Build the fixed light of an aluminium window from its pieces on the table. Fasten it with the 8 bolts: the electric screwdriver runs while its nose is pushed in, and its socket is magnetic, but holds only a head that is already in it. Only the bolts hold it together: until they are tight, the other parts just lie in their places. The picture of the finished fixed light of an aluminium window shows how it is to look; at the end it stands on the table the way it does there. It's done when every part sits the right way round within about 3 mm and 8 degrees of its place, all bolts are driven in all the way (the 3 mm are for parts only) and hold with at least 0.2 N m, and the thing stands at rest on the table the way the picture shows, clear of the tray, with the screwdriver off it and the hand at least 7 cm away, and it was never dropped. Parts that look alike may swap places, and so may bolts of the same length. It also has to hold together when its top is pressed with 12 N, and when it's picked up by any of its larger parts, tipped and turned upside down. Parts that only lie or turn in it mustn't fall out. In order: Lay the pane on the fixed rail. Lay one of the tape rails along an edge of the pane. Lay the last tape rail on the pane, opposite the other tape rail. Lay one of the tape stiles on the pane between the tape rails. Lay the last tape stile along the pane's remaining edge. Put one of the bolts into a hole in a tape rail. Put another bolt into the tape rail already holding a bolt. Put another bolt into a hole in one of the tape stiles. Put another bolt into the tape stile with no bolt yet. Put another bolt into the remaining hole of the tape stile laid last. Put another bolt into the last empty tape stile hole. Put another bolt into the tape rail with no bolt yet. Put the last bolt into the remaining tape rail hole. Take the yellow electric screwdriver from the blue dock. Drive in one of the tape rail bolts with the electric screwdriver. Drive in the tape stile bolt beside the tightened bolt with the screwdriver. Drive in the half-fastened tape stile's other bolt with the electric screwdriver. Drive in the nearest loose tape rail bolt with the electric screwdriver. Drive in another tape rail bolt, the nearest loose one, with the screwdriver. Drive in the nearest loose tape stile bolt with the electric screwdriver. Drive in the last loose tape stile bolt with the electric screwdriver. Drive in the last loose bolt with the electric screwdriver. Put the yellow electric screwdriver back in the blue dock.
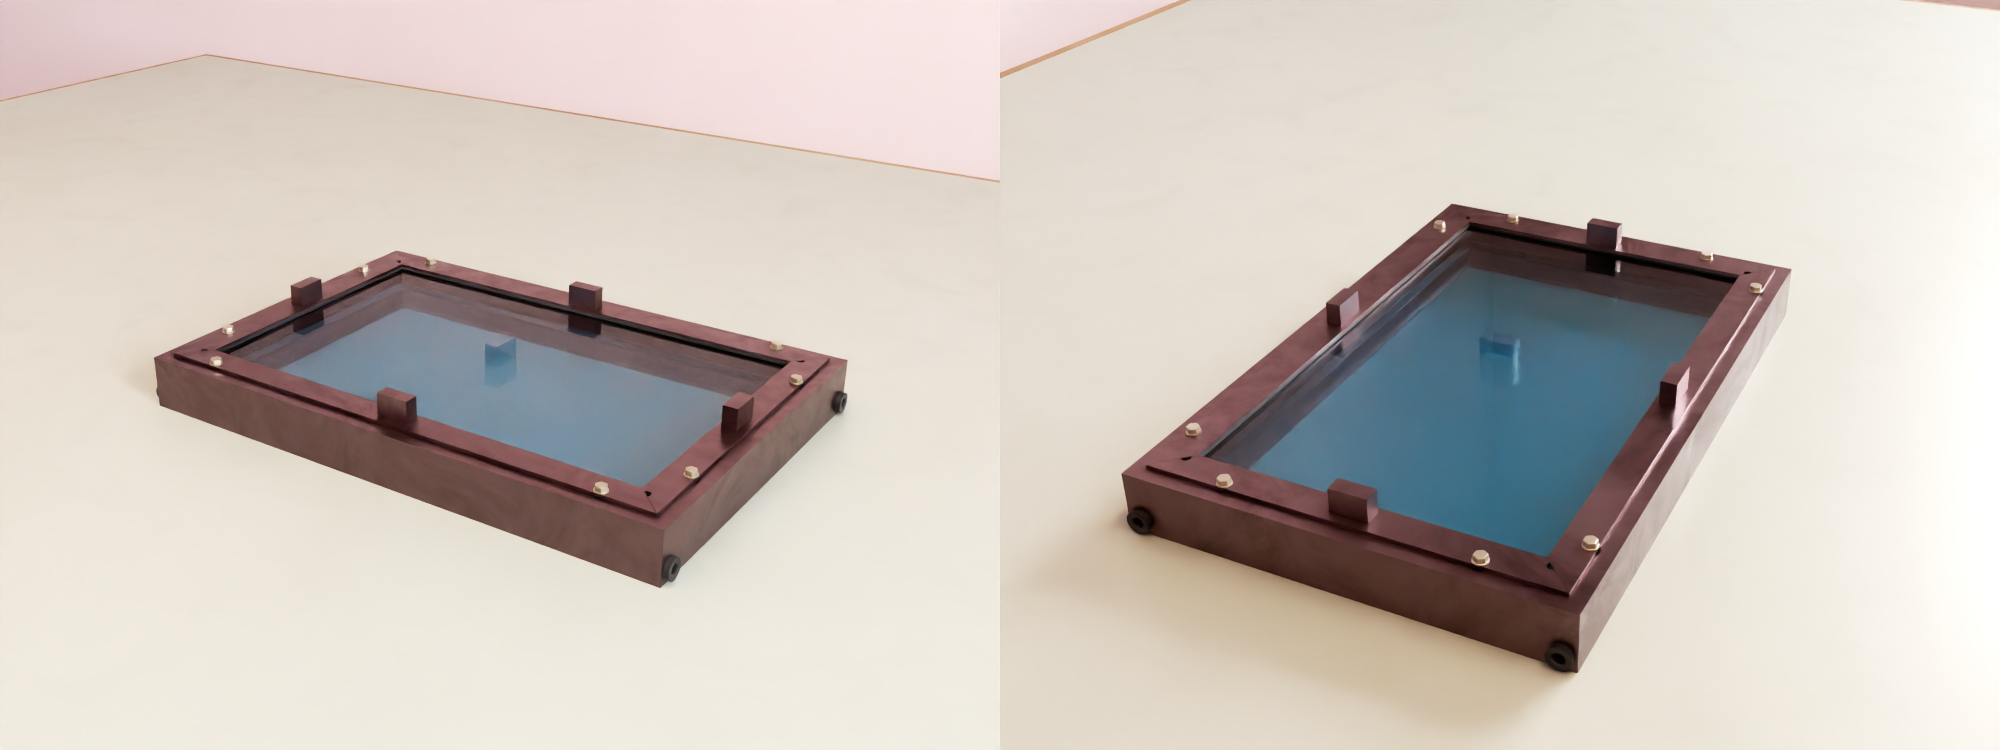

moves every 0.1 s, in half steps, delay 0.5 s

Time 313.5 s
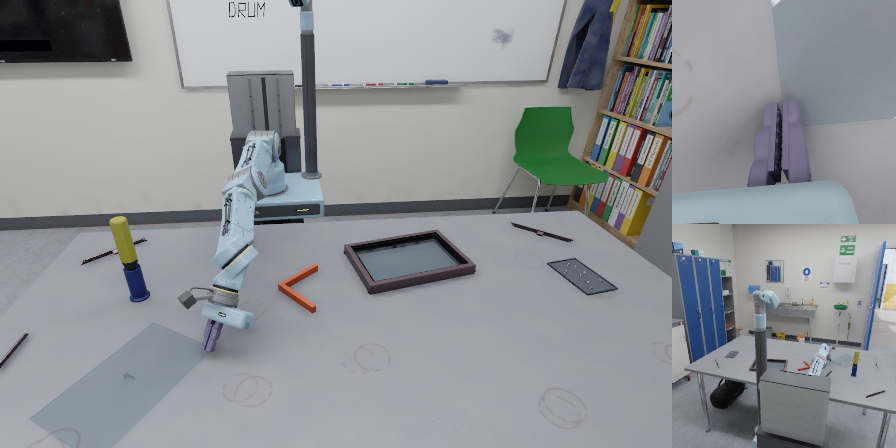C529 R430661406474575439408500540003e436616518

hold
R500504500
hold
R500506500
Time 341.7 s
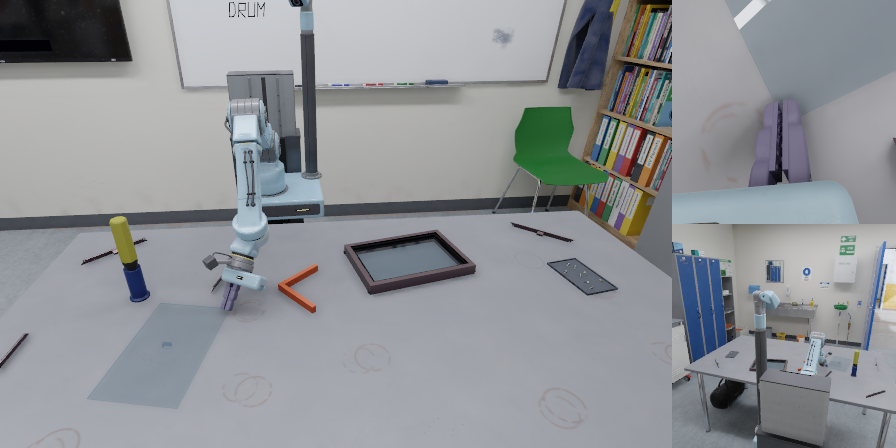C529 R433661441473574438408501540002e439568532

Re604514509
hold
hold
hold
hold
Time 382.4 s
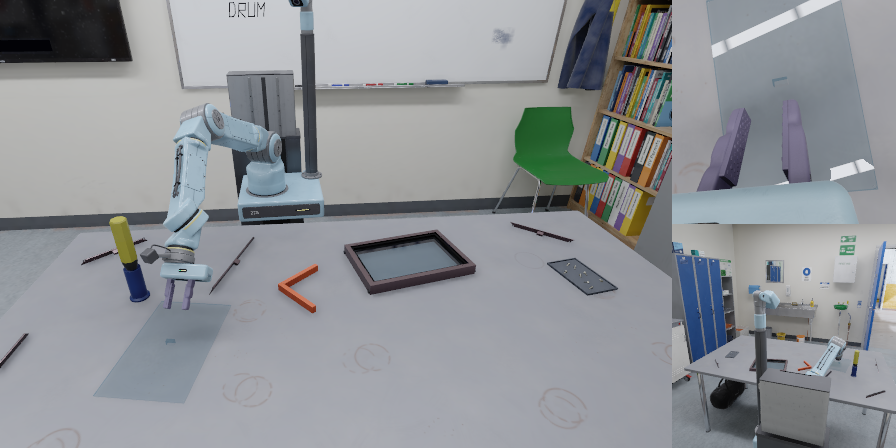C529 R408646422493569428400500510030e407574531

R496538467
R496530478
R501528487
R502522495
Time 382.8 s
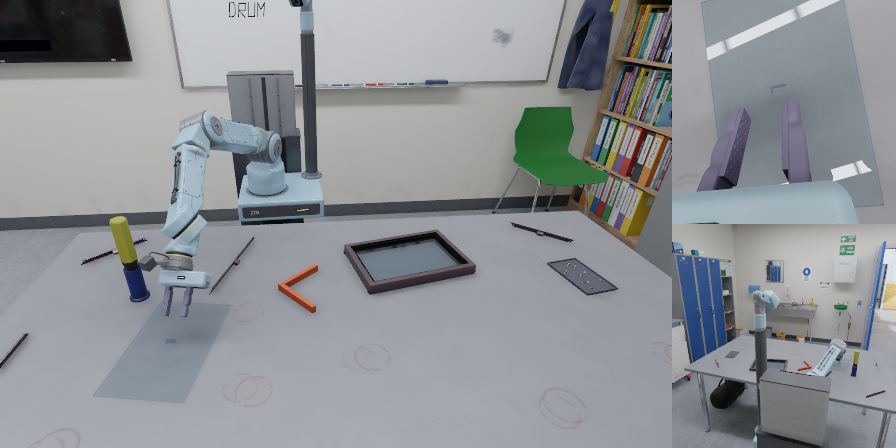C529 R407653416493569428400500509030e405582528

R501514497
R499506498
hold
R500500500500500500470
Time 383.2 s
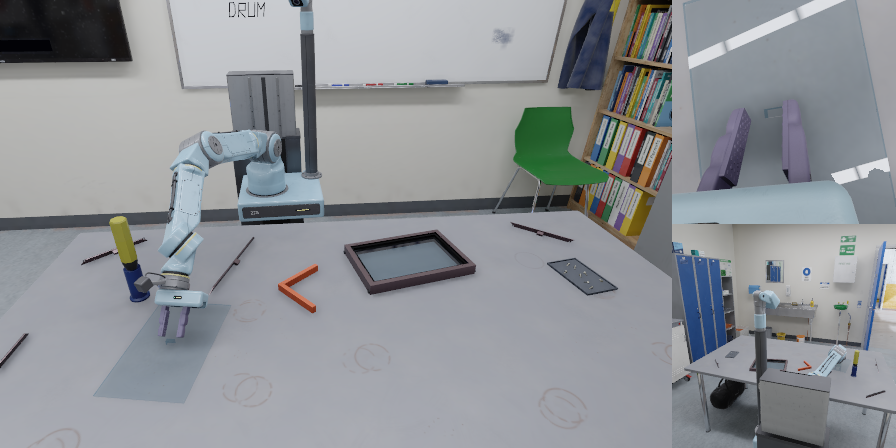C529 R407659412494568427400500509030e405593525

hold
hold
hold
hold
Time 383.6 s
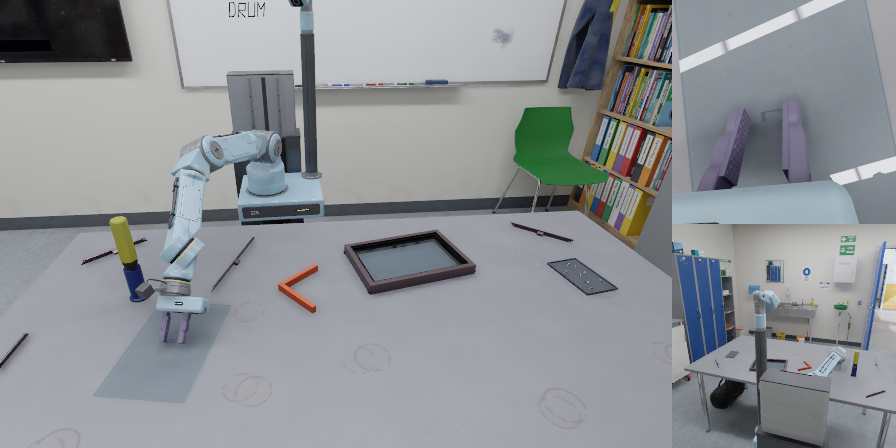C529 R407661411494568427400500509030e405595524

hold
hold
hold
hold
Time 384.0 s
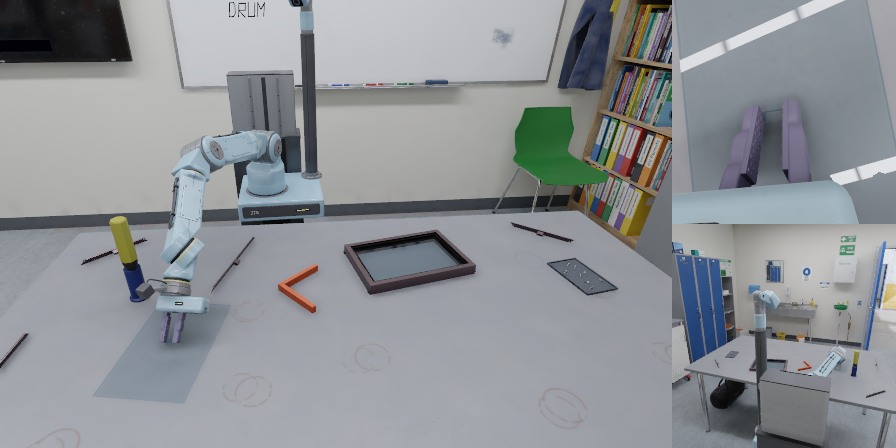C529 R407661411494568427400500509018e405595524

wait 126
R500498500
R500488500
R501474504
R505460518500496500500
R509458535500490500500
R514466559498484501500
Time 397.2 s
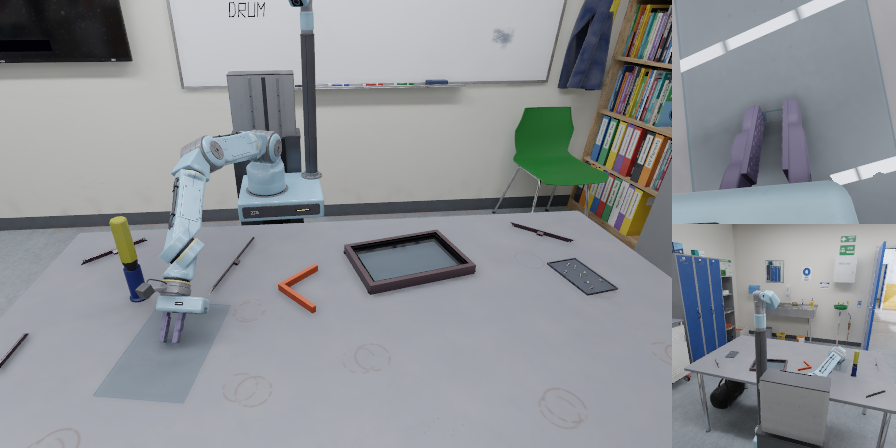C529 R407661411494568427400500509017e405595524

R520476580500478500500
R522482592500474500500
R524486598500472500500
R529488604502472499500
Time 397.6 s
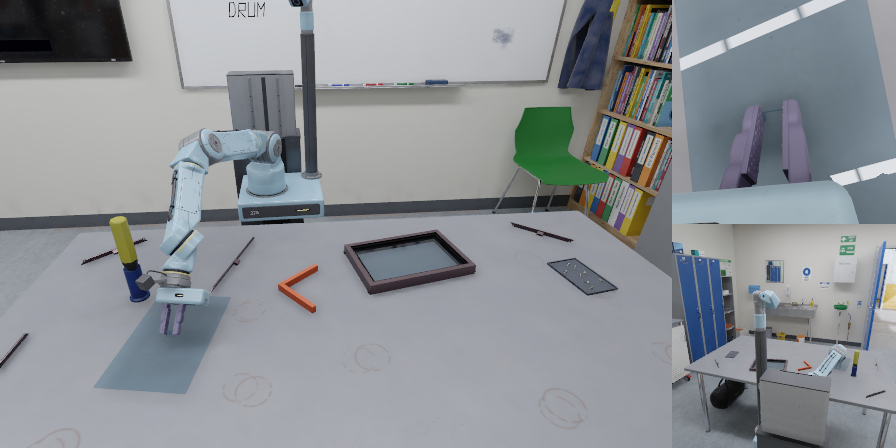C529 R408653417497568427400500503017e404586527

R528488603502474499500
R530488602502472499500e504440545
R535486598500472500500
R538488593500472500500
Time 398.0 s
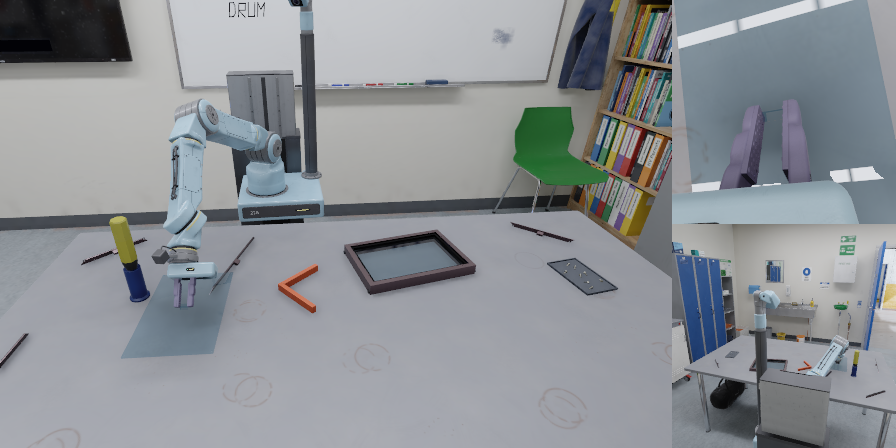C529 R413649437511568427401499484017e404566537

R547488589500472500500e493460539
R553488589502472499500
R559486587502472499500
R562486583500472500500
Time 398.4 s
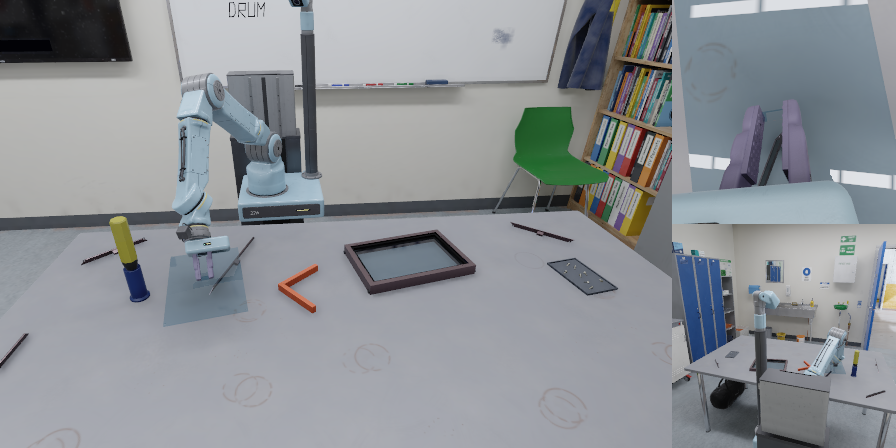C529 R418647456524568431406500466017e406552546

R566488582499470498500
R570490576499470498500
R575490568500472500500
R579490562500472500500
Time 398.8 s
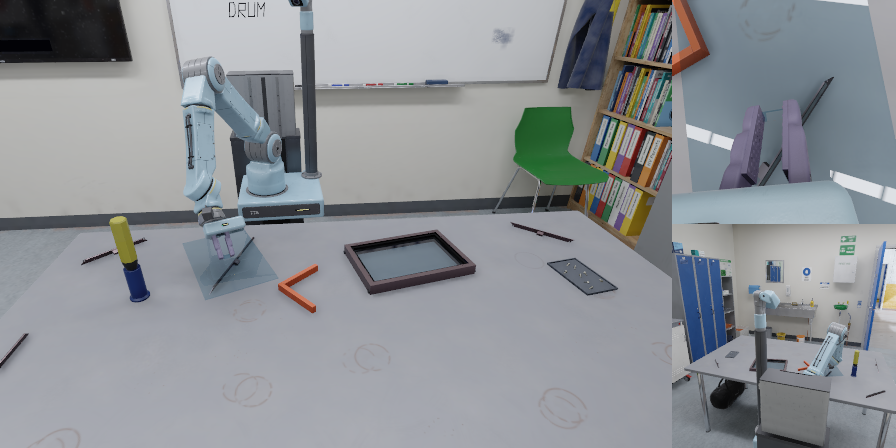C529 R429644475538568438415500448017e407544555

R583490554502474499500
R586488551502474499500
R590488551500472500500
R592490550500470500500
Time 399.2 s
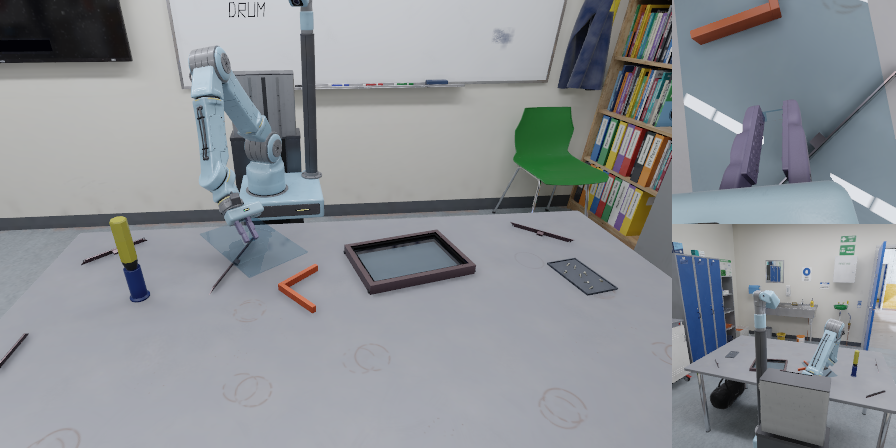C529 R446642493552568448430499429017e411538560

R593490548500472500500
R591492547499472498500e525498499
R591492547499472498500
R590492539502472499500
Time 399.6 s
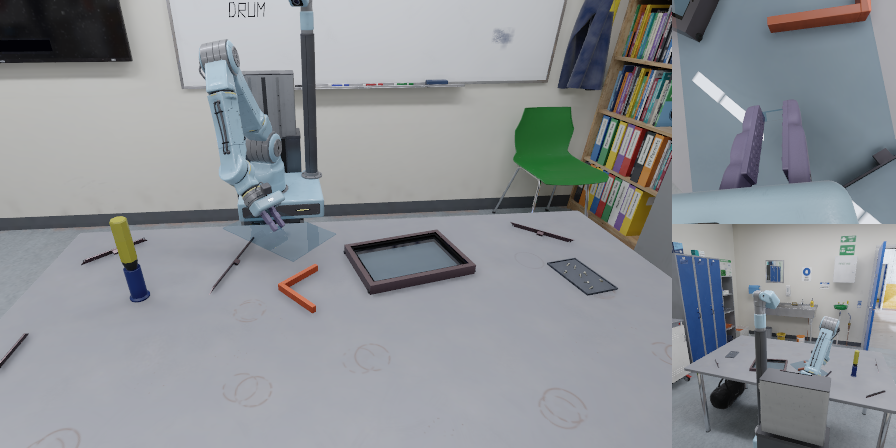C529 R463640503560568458443500418017e418535563

R594494528502472499500
R596498510500472500500
R596500493500472500500
R594500481500472500500
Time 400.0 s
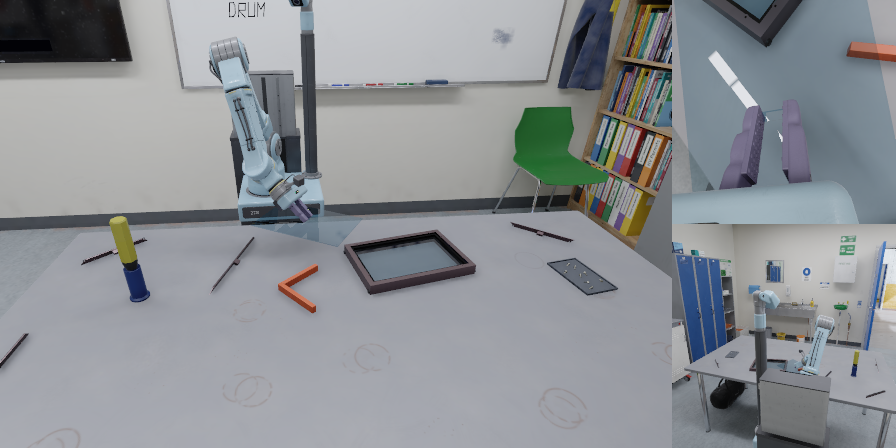C529 R485638514568568474465500406017e425534563

R585500470499474498500
R574502452499474498500
R566504436500472500500
R556506429500474500500
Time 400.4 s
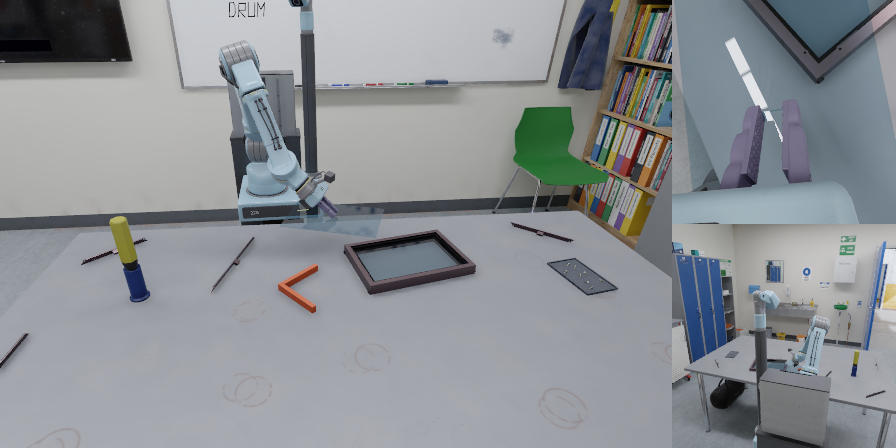C529 R507638515572569490486500401017e433538557

R551506427500474500500
R548506424499476498500
R545506427499478498500
R536504443499484498500
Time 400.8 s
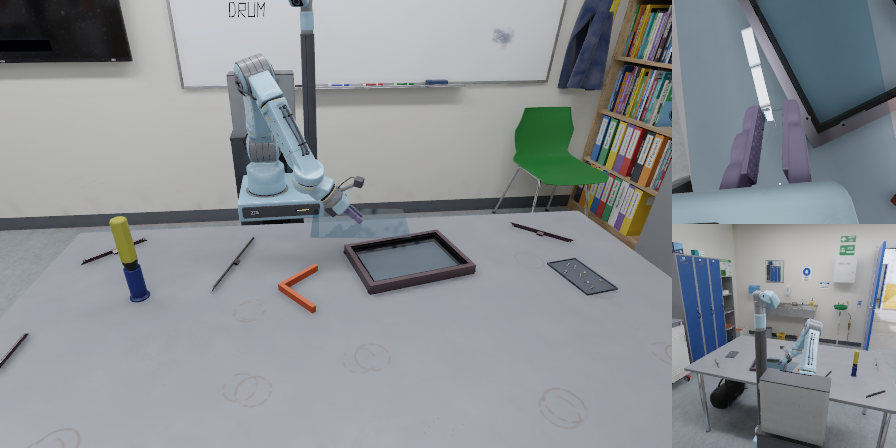C529 R523639504573568506507500400017e446547548

R525500458500488500500
R513498478500494500500
R503498492
R500496500
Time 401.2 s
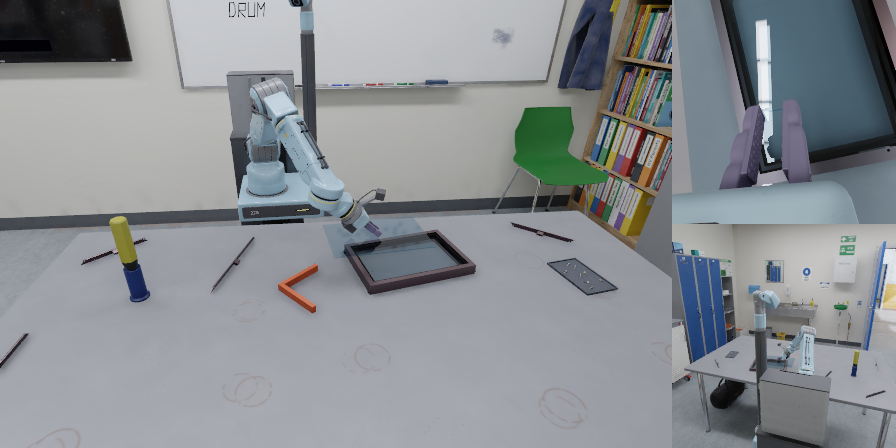C529 R532641490571568518524501403017e456563538

hold
hold
hold
hold
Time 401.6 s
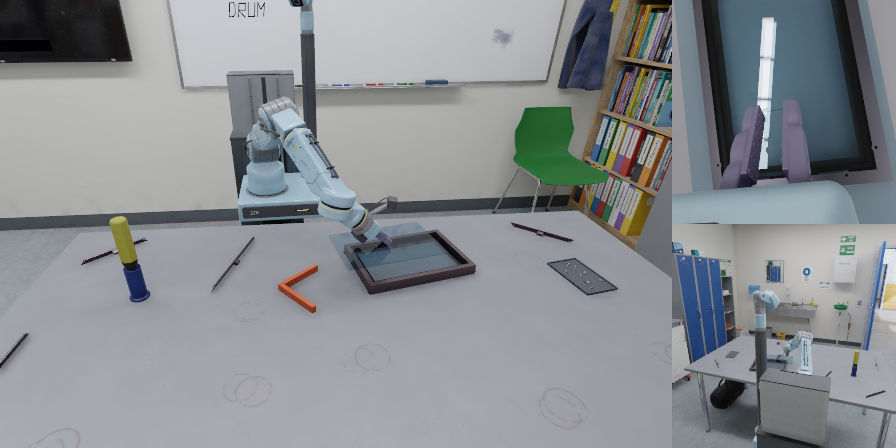C529 R535642484570568522530501405017e460570534

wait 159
R501498502
R515506507
R534514515
R548522520501498502500
R553522521
R551524517501500502500
R544526515501500504500
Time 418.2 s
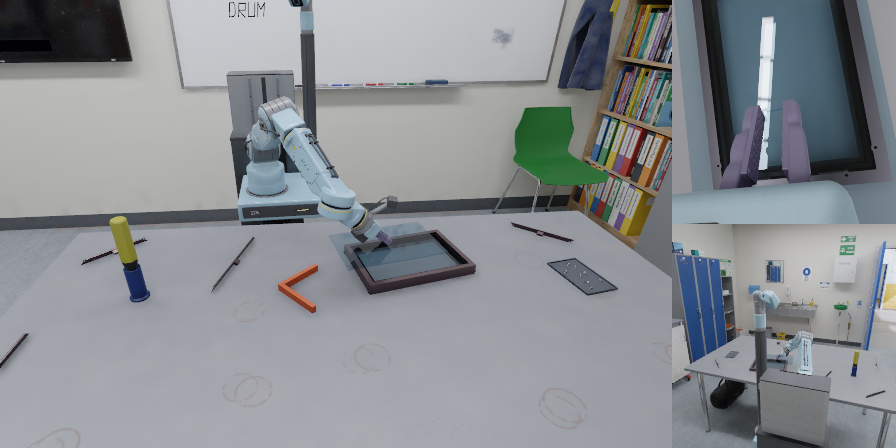C529 R536642485570568522529500404017e460571535

R528524511501500502500
R511522506
R500514500
R500508500
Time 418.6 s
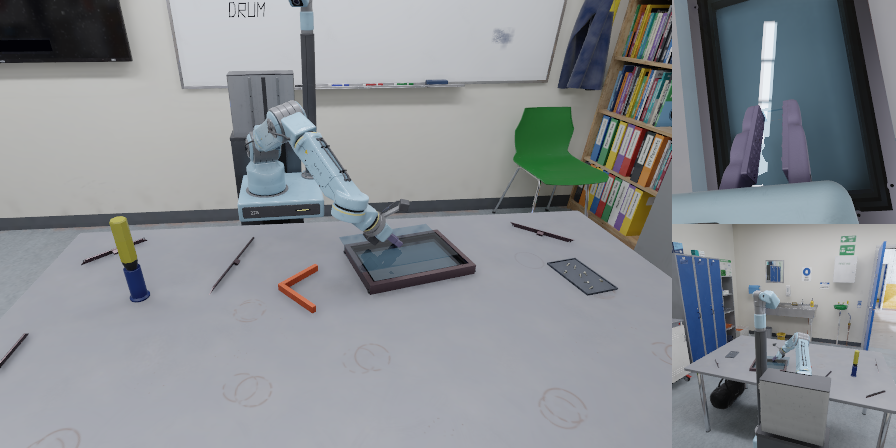C529 R547648489569569523530501405017e468575535

R500504500
R500502500
R501502497
hold
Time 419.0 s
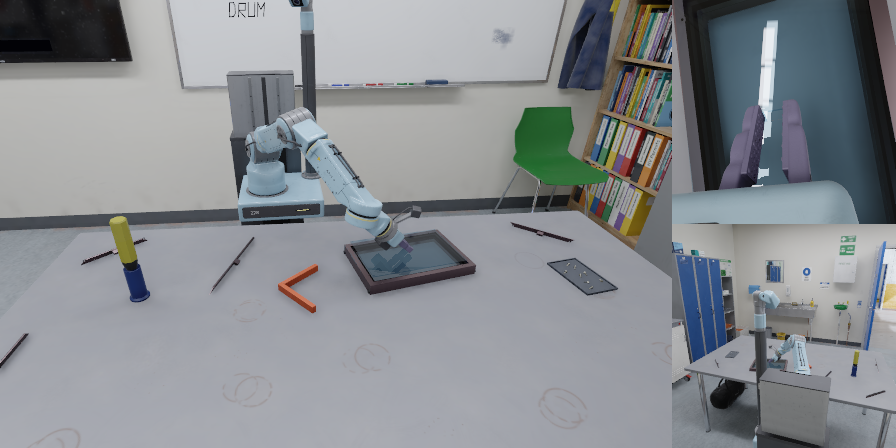C529 R551652491568570523530502405017e472578535

R503500497
R503498497
R504500499
R502500499499500498500
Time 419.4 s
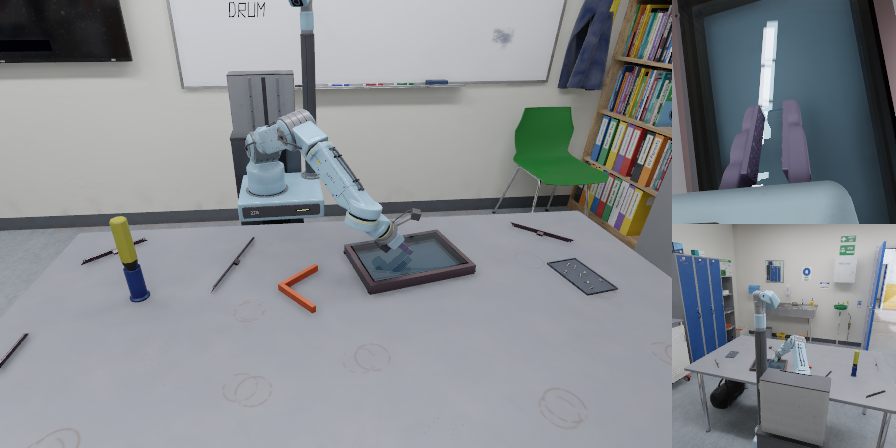C529 R552653491568569523530502405017e472579535

R500502500499500496500
R500502500499500496500
hold
R498500501
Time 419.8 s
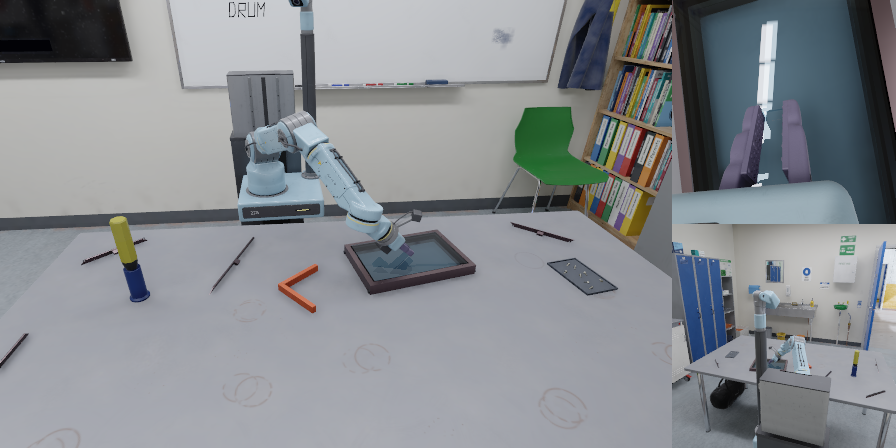C529 R552654490568570523530502405017e472580535

R497500503
R495500504
hold
R496500501
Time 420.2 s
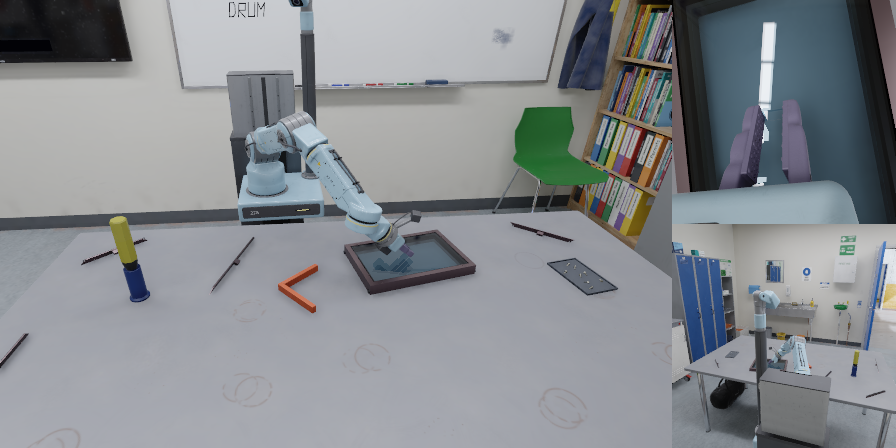C529 R552654490569569522530500405017e472580534

R496502501500500500500
R499504503
hold
hold
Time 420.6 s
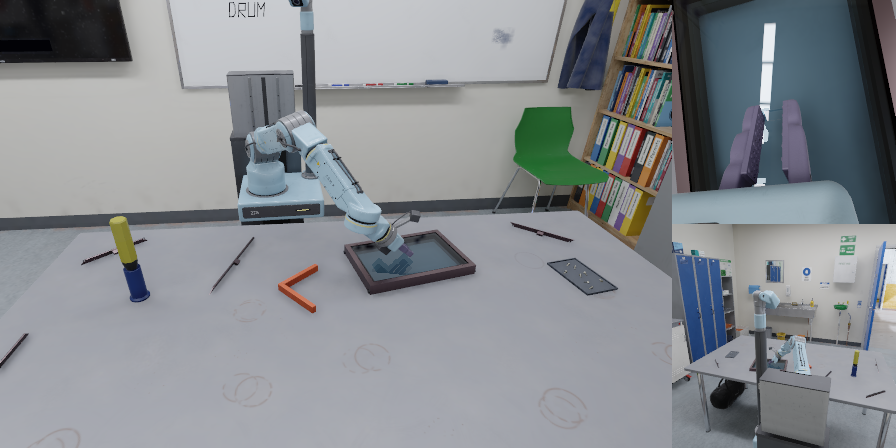C529 R552654490570568522530500405017e471580534

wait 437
R498504501
R500504500500500500515
R500506500500500500510
hold
hold
hold
R500498500
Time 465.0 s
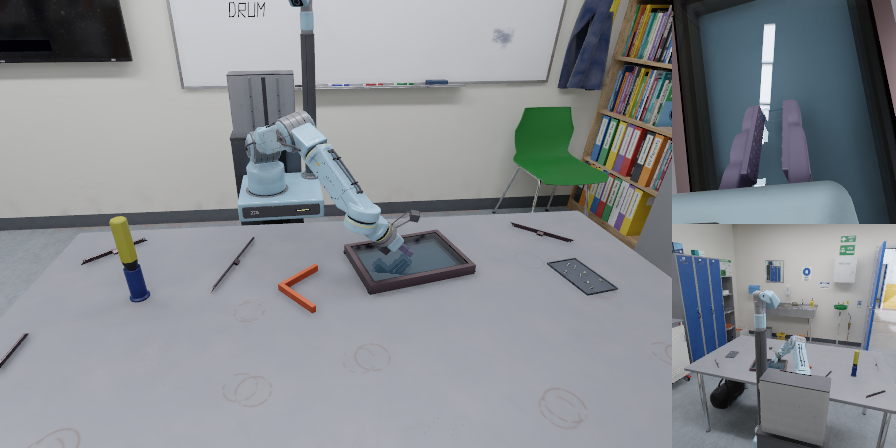C529 R552654490570568522530500404019e471580534

R499496498
R501490497
R501488497
R499486498
R499488498
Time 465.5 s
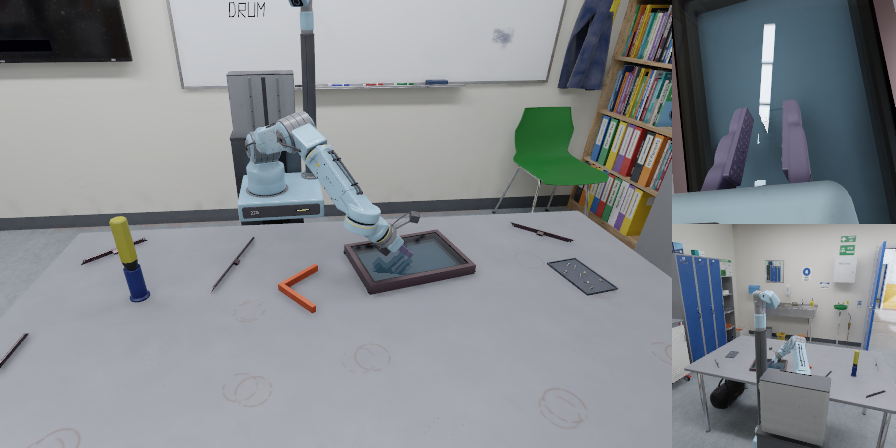C529 R552655490570568522530500404028e471580534

R497488499
R494486500503502501497
R477482502506506504507
R456478504509512507500
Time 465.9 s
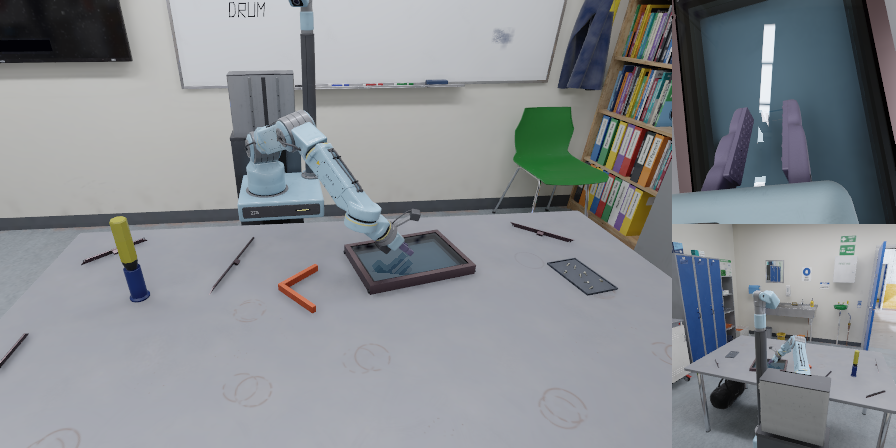C529 R552653490570568522530500405028e471579535

R432478507512518510500
R414480511516522513500e450440515
R404482511518524514500
R401486510519526516500
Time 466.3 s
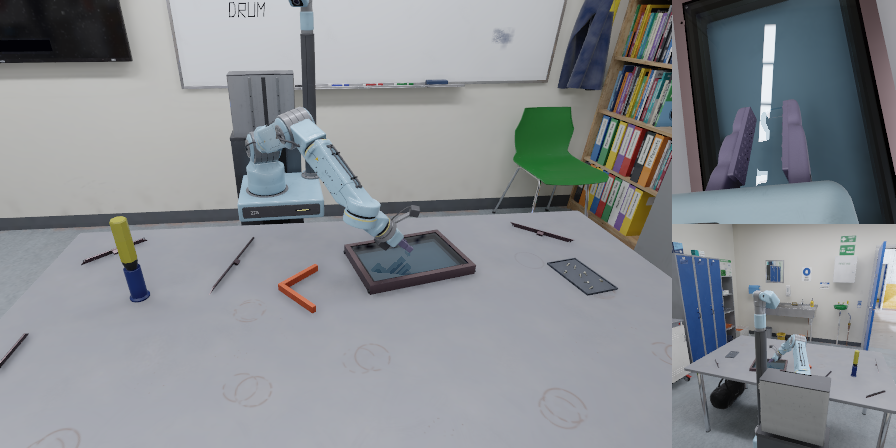C529 R550649490569569522528502404024e470576536

R403490509518526514500
R405492510516526513500
R405496509516526515500
R402494512516528515500
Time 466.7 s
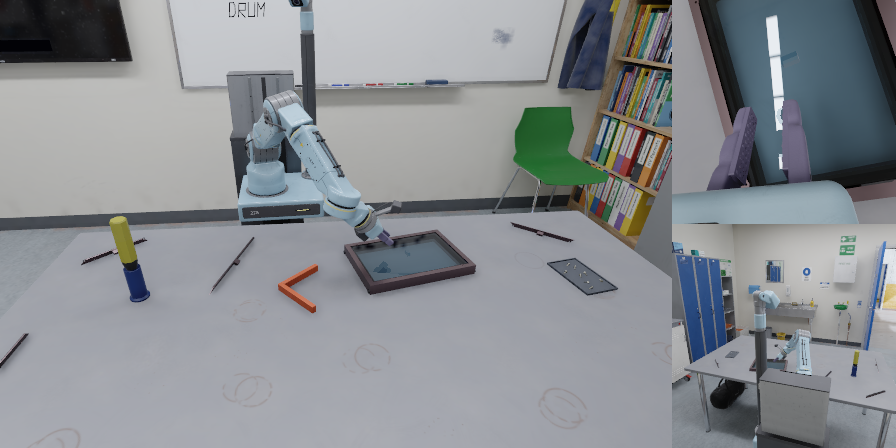C529 R532645492566573519511515402025e460563539

R400496513516528513500
R401496510516528513500
R405498510516528513500
R408498512515528511500
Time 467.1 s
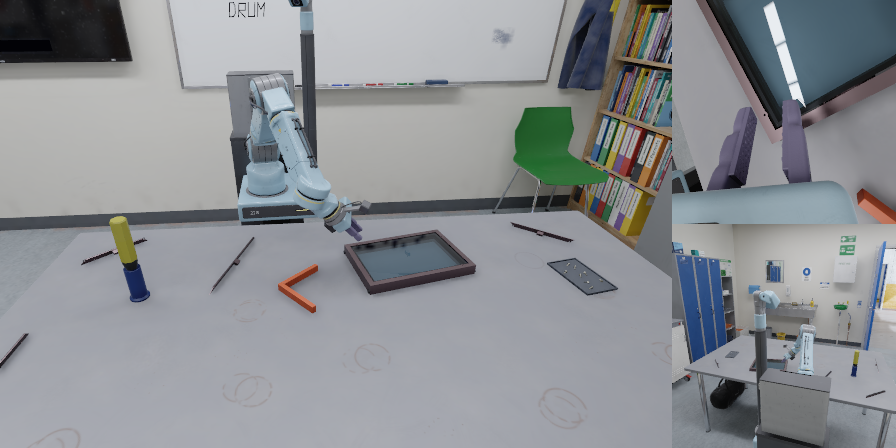C529 R508643494561578515486529405025e452553544

R405500510513528512500
R400504508514528514500
R403504509513530512500
R403506509513532512500
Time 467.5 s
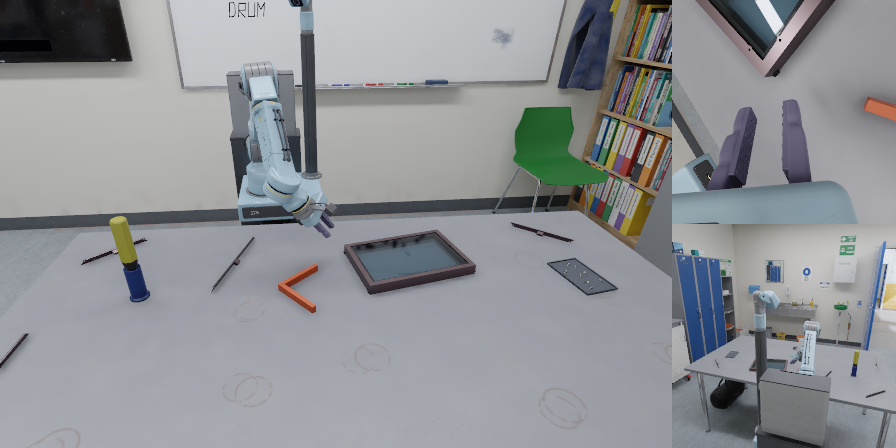C529 R489642496557582512466536413025e444546549

R404504511513530512500
R408502512511528511500
R406502512510530509500
R403502509510532509500
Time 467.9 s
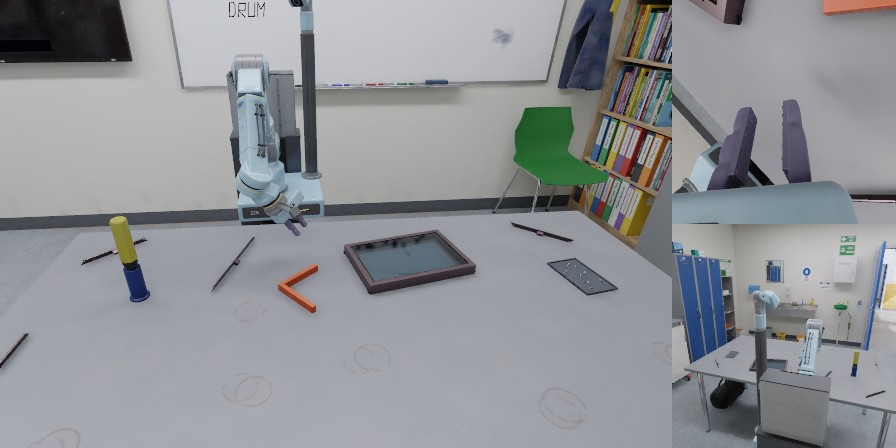C529 R468643498551585508445540427025e438542552

R398502509511532511500
R400500513511532511500
R400502513510534509500
R399504511510534509500
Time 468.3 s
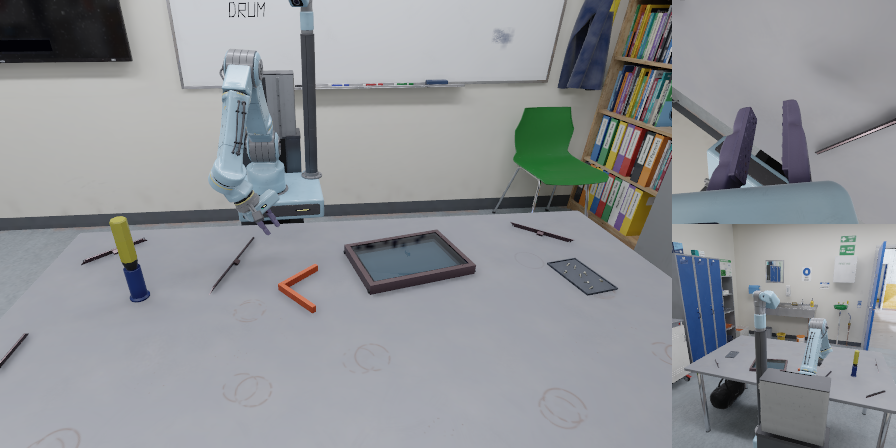C529 R445643501546589504425541449025e433540555

R401504510510532509500
R407502510507532508500
R408504512507532508500
R405508510507532508500e464508496
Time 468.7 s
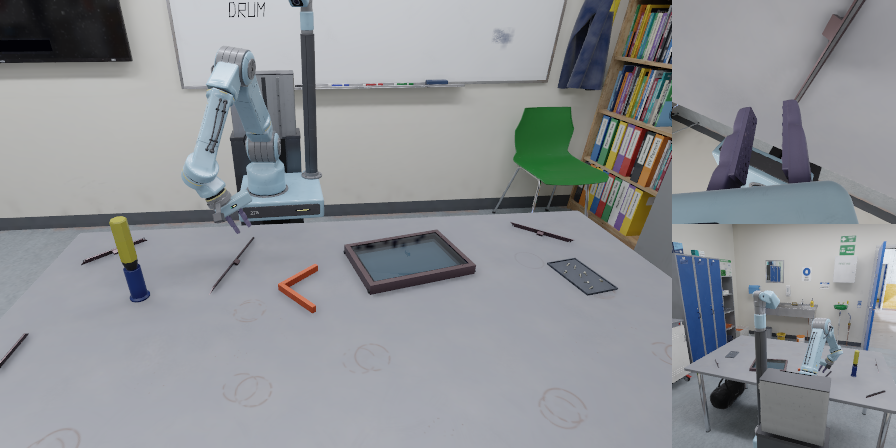C529 R425643503540592501413539469025e427539556

R403510509505534509500
R400508508505534507500
R402508507505534507500
R405510509505532507500
